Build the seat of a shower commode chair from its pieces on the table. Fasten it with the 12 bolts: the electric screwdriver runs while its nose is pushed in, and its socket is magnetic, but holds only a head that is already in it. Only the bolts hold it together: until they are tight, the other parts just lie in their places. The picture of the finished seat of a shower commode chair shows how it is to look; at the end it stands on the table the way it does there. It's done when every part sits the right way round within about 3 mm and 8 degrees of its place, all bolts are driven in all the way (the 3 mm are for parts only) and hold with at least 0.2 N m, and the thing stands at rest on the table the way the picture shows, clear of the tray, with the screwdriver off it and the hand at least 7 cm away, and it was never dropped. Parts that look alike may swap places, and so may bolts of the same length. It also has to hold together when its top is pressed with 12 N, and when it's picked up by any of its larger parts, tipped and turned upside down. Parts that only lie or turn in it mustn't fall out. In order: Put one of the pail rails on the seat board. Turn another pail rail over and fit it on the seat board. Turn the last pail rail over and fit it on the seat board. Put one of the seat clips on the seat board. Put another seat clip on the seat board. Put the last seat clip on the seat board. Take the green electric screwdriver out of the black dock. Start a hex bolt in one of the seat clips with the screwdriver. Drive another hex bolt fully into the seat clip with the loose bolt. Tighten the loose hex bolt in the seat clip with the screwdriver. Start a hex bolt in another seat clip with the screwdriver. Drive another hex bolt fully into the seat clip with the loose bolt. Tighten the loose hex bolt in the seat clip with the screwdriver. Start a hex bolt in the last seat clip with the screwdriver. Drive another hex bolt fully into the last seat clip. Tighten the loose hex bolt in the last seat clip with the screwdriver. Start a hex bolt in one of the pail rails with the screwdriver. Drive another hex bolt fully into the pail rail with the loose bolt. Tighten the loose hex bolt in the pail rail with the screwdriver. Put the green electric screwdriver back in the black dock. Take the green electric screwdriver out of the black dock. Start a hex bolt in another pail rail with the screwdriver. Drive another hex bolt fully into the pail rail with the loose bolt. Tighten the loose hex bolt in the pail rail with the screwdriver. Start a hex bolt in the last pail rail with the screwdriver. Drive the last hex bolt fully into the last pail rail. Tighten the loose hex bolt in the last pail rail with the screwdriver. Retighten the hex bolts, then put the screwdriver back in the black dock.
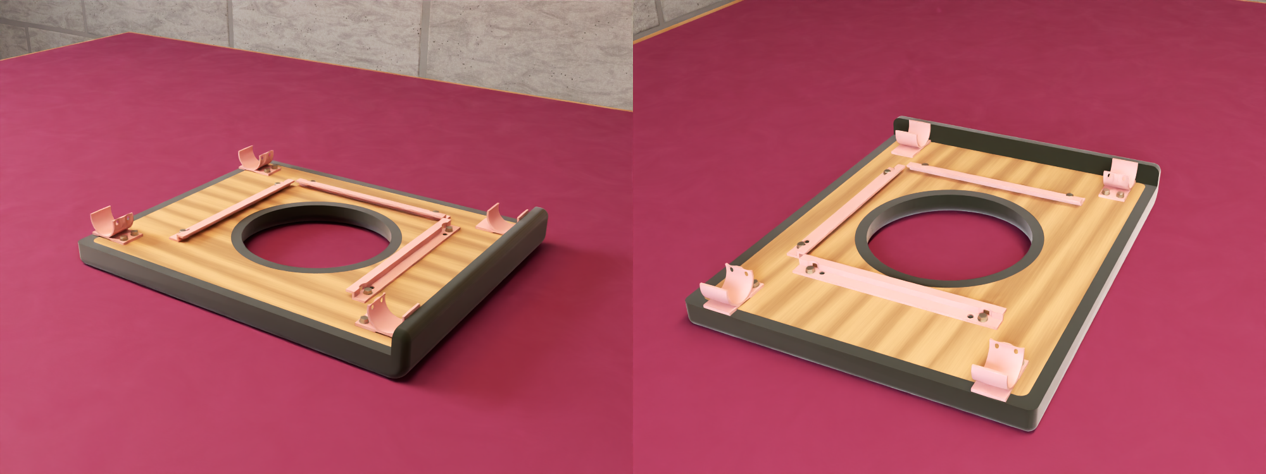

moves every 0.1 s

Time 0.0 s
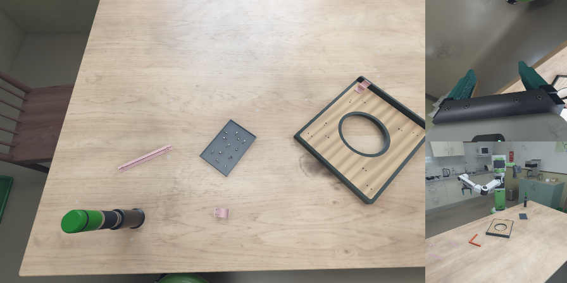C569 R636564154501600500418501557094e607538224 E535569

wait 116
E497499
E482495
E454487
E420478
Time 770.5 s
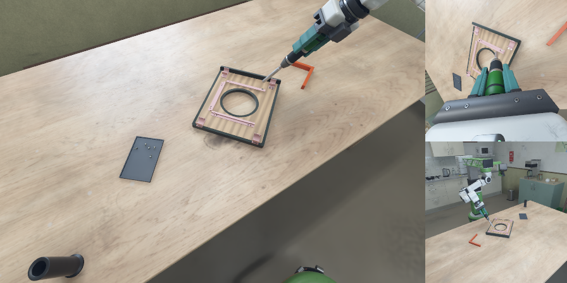C559 R562583379455587518589542520031e625547296 E469559

R456494474499497494500
R450495471499497493500
R446495469498497493500e485490519
R445495467498497493500
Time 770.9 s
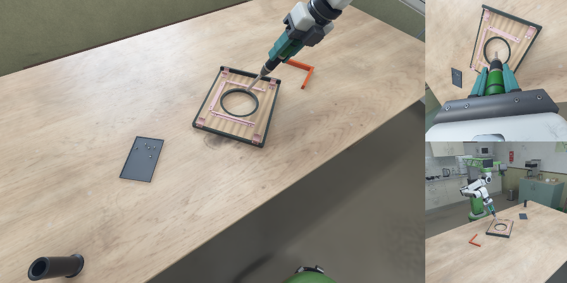C559 R541581367463592515591533523031e621543301 E469559

R444495467499496493500
R443495468499496493500
R443496468498497493500
R443495468498497493500
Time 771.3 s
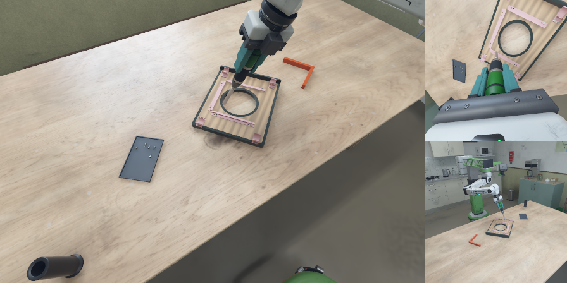C559 R517580353473596511593523527031e608535313 E469559

R444495467498496494500
R445495467498496494500
R445496466498496493500
R443497465498496493500e435490520
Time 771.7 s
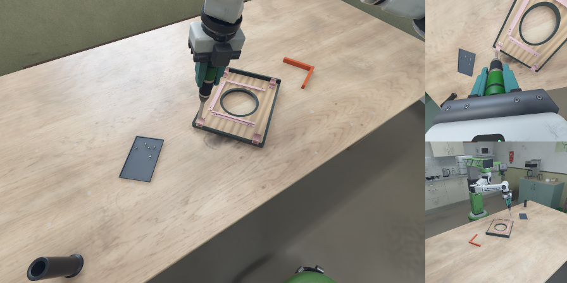C559 R494578339483598507594514532031e585528325 E469559

R443498465498497493500
R444499466498497493500
R445500467498496494500
R446498467498496494500
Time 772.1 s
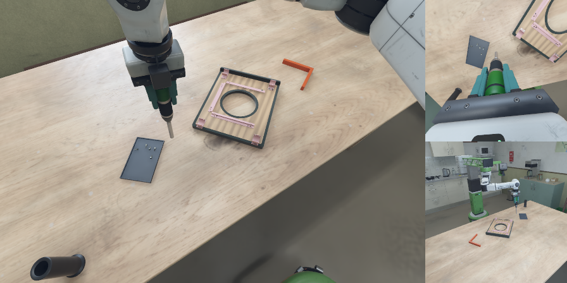C559 R471582324493600503593506536031e557529328 E469559

R453500471499497495500
R462506478499498496500
R476515487499499497500
R489524494
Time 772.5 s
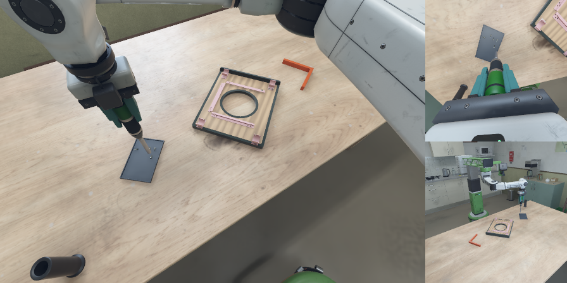C559 R454586314500600501592500539031e536529326 E469559

R497524498
R501518499
R501508499
R501502500
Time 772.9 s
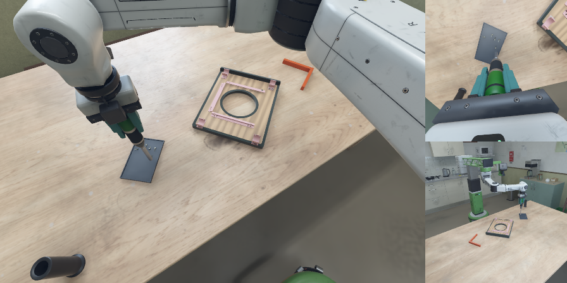C559 R454594313500600501592500539031e535533325 E469559

hold
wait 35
R500499500
R498501502
R497504505
